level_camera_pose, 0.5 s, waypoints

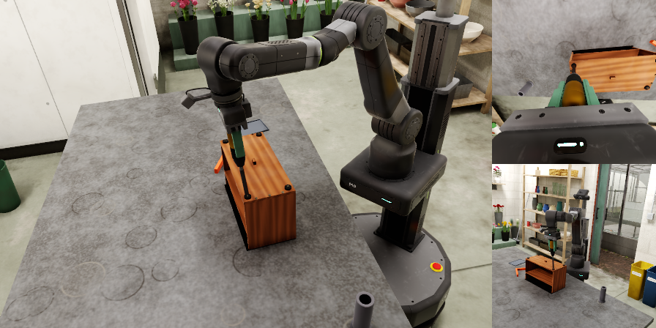R -62 533 802, 8 100 -3, -25 4 97, 32. Base. Camera 867, -5 59 81, 100 8 0
R484633450508600497475504597032 B500500500

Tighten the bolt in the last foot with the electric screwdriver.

R486633450502600499475502597000
